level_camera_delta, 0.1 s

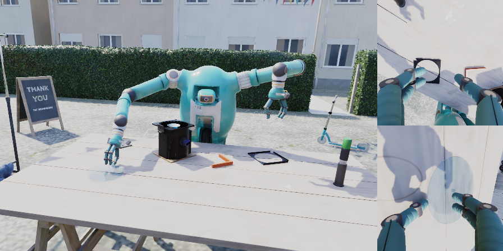R -386 554 1264, -10 82 -56, -13 -57 -81, 46, tips 0 -32 145, 12 31 147, -12 31 146. L 457 291 1334, 0 100 0, -95 0 -31, 55, tips 0 37 146, 12 -36 146, -12 -36 147. Base. Camera 587, 1 26 97, 100 -3 0

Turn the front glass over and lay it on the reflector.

R501498497477500503500t500500500i500500500m500500500 L500500499500500500501t500500500i500500500m500500500 B500500500
